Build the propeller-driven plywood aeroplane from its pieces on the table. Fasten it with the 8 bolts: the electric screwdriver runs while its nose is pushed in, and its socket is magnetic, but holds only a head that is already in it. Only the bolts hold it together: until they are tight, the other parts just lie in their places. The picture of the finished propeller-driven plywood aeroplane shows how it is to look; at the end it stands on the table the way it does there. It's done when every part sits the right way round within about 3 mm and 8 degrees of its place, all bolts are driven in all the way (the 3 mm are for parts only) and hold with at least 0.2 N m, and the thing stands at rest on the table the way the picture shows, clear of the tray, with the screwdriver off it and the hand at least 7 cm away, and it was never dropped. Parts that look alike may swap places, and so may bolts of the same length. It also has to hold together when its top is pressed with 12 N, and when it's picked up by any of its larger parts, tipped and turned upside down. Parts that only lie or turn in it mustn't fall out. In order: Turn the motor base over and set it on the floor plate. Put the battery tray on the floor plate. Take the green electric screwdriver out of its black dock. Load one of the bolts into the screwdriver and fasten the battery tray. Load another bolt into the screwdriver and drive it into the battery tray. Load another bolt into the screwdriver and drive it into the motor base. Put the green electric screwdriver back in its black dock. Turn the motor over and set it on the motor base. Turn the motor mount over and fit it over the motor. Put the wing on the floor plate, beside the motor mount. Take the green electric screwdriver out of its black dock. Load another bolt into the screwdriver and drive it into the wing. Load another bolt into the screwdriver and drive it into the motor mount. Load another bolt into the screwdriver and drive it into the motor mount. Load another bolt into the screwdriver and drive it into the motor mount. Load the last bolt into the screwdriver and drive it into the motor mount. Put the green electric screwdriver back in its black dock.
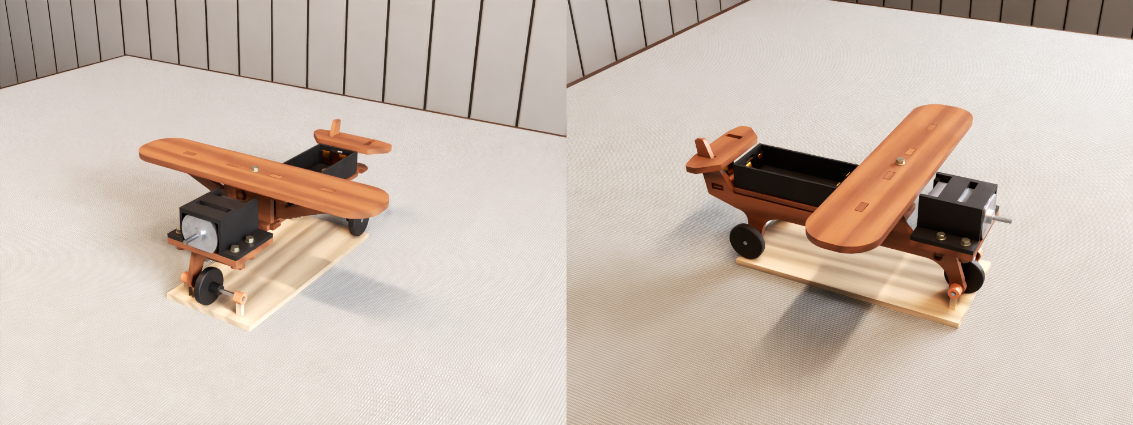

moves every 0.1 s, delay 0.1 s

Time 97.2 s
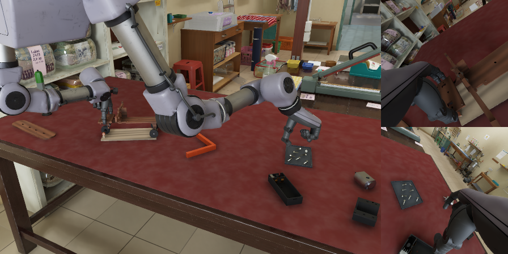C525 R585619472500600500598500522040t516509617i524583618m505544574r489540566l473538559e495573419 L410636563498600499505499400076t515499625i525407626m505407625r488457556l472460551e368580470

Li500514501m499512499
Li500514501m499512499
Li500514501m499512499
L501501500i500514501m499512499
L501502499i500514500m499512499
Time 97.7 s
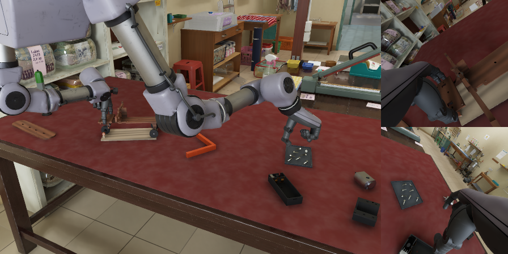C525 R585619472500600500598500522040t516509617i524583618m505544574r489540566l473538559e495573419 L410636563498600499505499400076t515499625i525407626m505407625r488457556l472460551e368580470

L501503499i500514500m499512499
L500503500i500514500m499512499
L500502500i500514501m499512499
Li500514501m499512499
Li500514501m499512499
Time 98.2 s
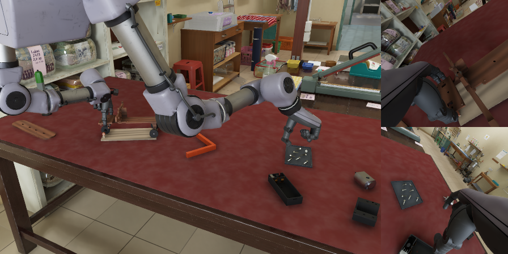C525 R585619472500600500598500522040t516509617i524583618m505544574r489540566l473538559e495573419 L411637562498600499505499400076t515498625i525407626m505407625r488457556l472460551e369580470

Li500514501m499512499
Li500514501m499512499
Li500514501m499512499
Li500514500m499512499
Lt501475499i500514500m499512499
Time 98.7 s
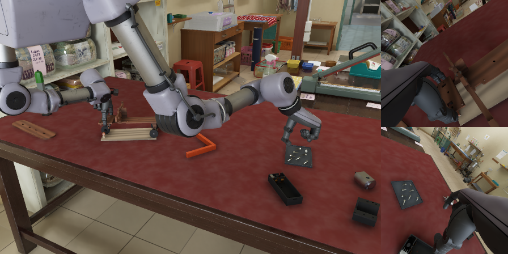C525 R585619472500600500598500522040t516509617i524583618m505544574r489540566l473538559e495573419 L411637562498600499505499400076t515499625i525407626m505407625r488457556l472460551e369580470

Li500514500m499512499
Li500514501m499512499
Li500514501m499512499
Li500514501m499512499
Lt502475499i500514501m499512499
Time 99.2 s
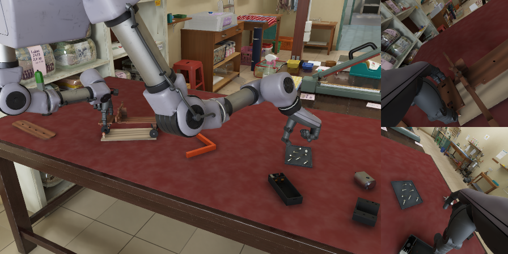C525 R585619472500600500598500522040t516509617i524583618m505544574r489540566l473538559e495573419 L411637562498600499505499400076t515498624i525407626m505407625r488457556l472460551e369580470

Li500514501m499512499
L500501500i500514501m499512499
L500503500501500499500i500514500m499512499
L500504500i500514500m499512499
L500504500i500514500m499512499
